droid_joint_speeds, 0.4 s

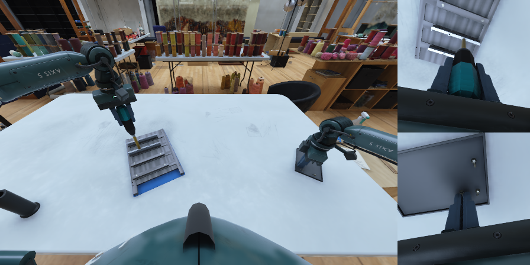R joints 67 71 -81 90 -97 76 138, 445 -439 15, 1 1 -100, -88 48 -1, 2. L joints 103 48 -97 88 -81 93 -108, 512 271 199, 1 0 -100, -54 84 0, 34. Torso joints 321. Base. Head 0 42. Camera 113 0 496, 74 0 -67, 0 -100 0

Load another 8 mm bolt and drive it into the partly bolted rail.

[0.00, 0.00, 0.00, 0.00, 0.00, 0.00, 0.00, 1.00, -0.03, 0.01, -0.01, 0.01, -0.02, -0.03, 0.00, 1.00, 0.000, 0.000, 0.000, 0.000, 0.00, 0.00]
